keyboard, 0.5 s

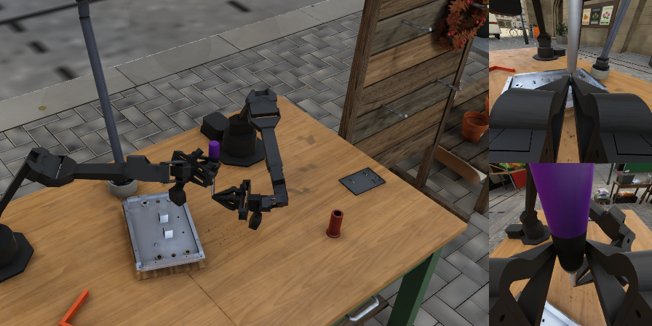R -13 1145 1411, 64 35 68, 73 -1 -69, 31. L -2 1277 1409, -99 10 10, 10 1 100, 2. Camera 2194, 4 63 78, 100 -7 0

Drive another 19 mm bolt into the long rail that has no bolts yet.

R> x10 L> r2 z15
